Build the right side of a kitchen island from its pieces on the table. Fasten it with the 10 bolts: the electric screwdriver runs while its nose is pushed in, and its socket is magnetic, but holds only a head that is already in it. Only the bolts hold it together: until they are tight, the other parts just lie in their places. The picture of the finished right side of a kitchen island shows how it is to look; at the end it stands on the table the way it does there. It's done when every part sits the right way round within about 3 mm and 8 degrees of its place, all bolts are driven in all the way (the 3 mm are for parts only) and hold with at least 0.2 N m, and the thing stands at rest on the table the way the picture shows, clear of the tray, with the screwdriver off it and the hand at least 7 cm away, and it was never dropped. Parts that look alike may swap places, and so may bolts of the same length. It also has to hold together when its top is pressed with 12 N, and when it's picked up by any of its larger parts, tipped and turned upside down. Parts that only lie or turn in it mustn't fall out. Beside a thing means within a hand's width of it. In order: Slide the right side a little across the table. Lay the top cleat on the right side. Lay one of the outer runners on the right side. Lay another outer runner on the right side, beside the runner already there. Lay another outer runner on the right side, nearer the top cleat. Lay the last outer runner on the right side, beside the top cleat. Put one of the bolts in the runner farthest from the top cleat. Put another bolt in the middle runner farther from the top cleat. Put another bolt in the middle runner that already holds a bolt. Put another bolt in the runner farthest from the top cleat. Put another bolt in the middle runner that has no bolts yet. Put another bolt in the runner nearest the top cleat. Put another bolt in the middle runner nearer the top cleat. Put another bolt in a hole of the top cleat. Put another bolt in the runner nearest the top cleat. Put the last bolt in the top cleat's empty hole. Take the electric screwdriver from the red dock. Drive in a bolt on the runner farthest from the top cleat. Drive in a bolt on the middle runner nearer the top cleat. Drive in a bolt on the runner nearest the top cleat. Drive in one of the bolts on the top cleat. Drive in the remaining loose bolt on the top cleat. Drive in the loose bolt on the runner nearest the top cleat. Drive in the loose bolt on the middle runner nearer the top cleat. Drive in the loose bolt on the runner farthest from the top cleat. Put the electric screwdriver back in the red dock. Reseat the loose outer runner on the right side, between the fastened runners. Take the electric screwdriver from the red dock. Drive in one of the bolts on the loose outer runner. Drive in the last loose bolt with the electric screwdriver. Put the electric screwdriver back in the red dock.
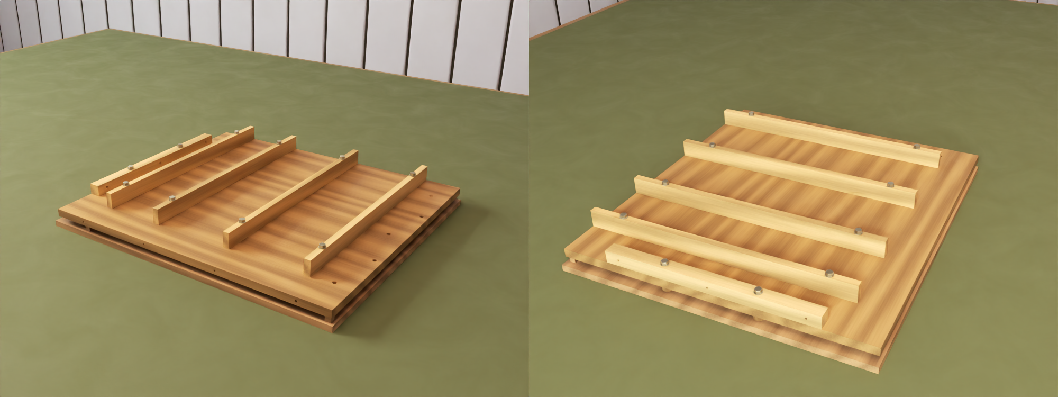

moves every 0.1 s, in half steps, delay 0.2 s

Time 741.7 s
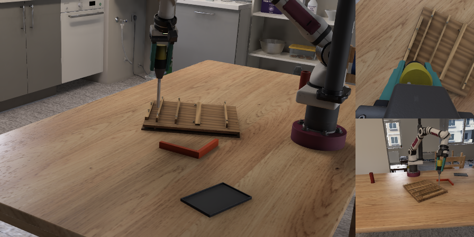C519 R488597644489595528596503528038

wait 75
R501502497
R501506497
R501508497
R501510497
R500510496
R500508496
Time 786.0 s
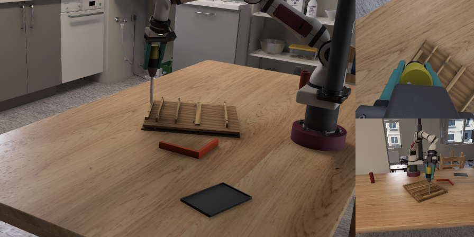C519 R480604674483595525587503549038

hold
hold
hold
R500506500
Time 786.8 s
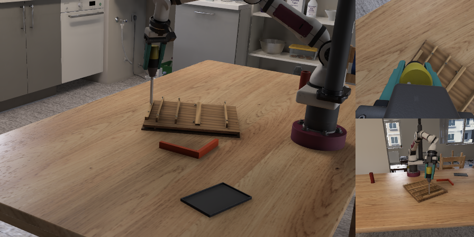C519 R480604674483595525587503549038

hold
R500506500
hold
hold
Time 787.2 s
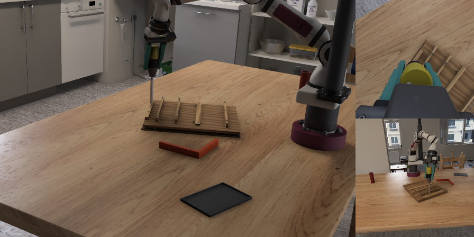C519 R480604674483595525587503549038

R500506500
hold
R500506500
hold
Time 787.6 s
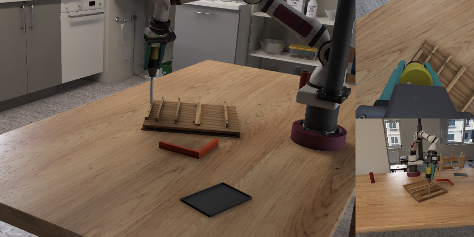C519 R480604674483595525587503549038

R500506500
hold
R500506500
hold
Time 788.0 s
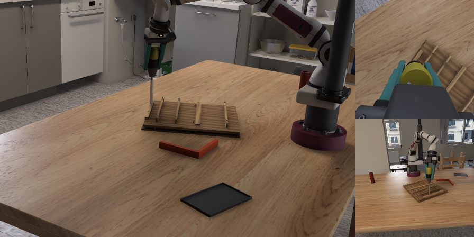C519 R480604674483595525587503549038

R500506500
hold
hold
R500506500
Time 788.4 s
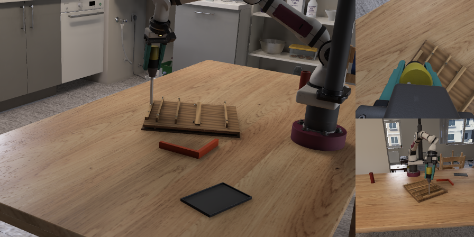C519 R480604674483595525587503549038

hold
hold
hold
R500506500
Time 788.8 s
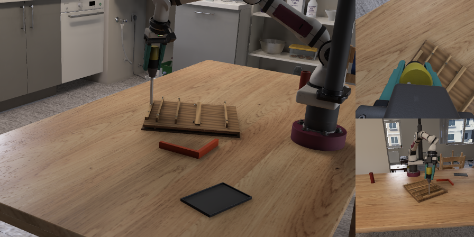C519 R480605674483595525587503549038

hold
hold
R500506500
hold
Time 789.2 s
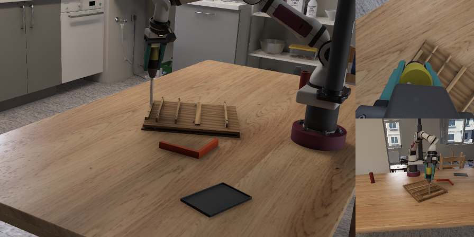C519 R480605674483595525587503549038

hold
hold
R501506502
hold
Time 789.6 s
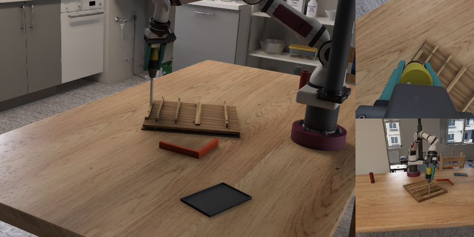C519 R480605674483595525587503549038

R500506500
R500506500500500500500
hold
hold
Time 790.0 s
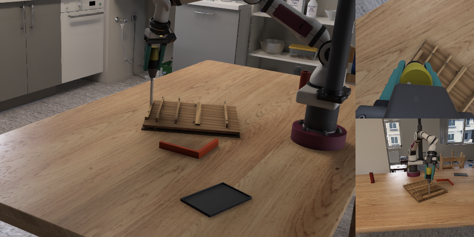C519 R480605674483595525587503549038

hold
R500506500
hold
hold
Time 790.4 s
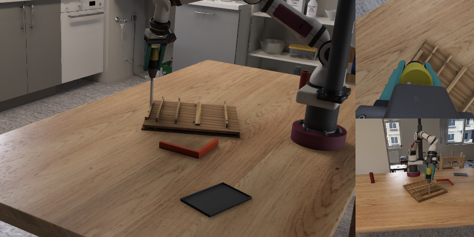C519 R480605674483595525587503549038

hold
R500506500
hold
hold
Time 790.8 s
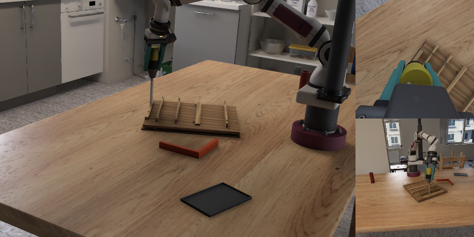C519 R480605674483595525587503549038

hold
hold
R500506500
hold
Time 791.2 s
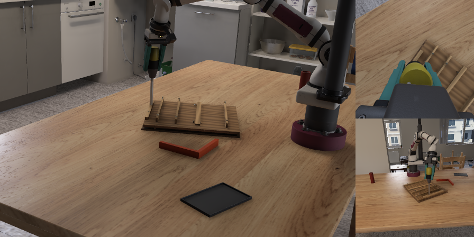C519 R480605674483595525587503549038

hold
R500506500
hold
R500508500
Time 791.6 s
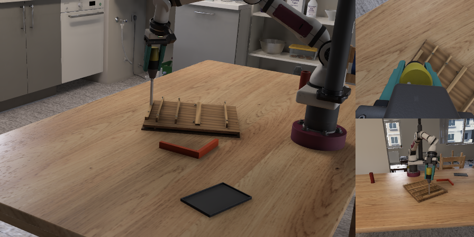C519 R480605674483595525587503549038

hold
R500506500
hold
hold
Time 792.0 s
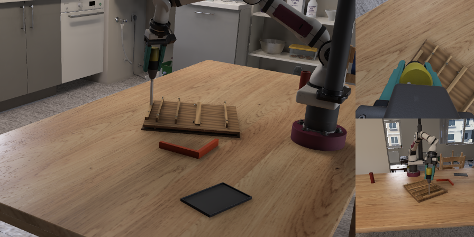C519 R480606674483595525587503549038

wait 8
R500506500500498500500
R500504500500496500500
R500502500500496500500
R500500500498496501500
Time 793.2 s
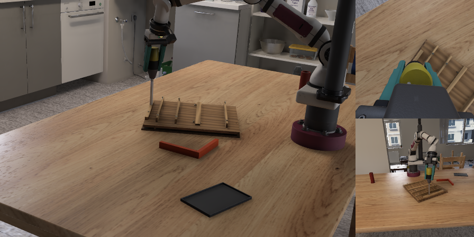C519 R480605674482595525587503550038

R501498502498496501500
R500494500500496500500
R500490500
R500482500
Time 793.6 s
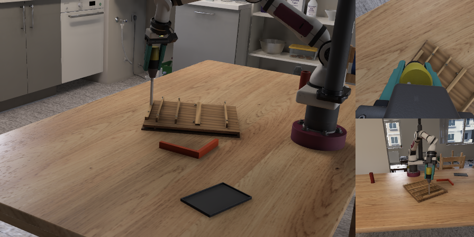C519 R480605674481595524585504552038

R503474505
R506472510500502500500
R514472527500506500500
R524472542500512500500
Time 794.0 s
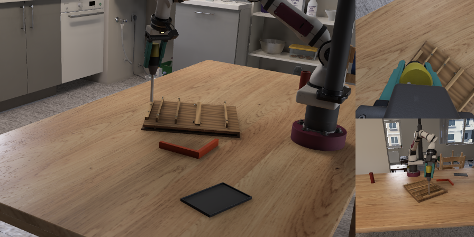C519 R480601675482595524585503552038

R532478555500514500500
R537486559500516500500
R532494551500514500500
R522500536502510499500
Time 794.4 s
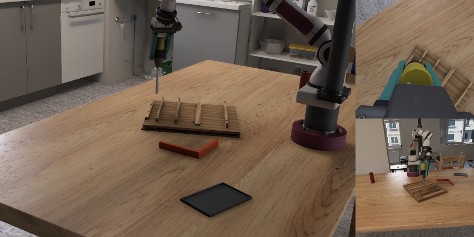C519 R486597686483595525590504544038

R514504519
R507504507
hold
hold
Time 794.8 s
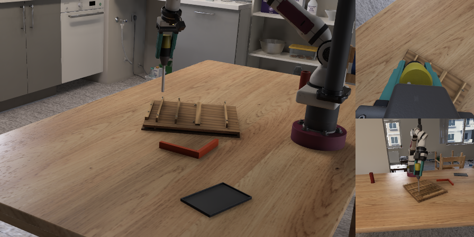C519 R490597691485595526591503540038

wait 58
R499500498
R500504496
R501506494
R501508494
R501508497
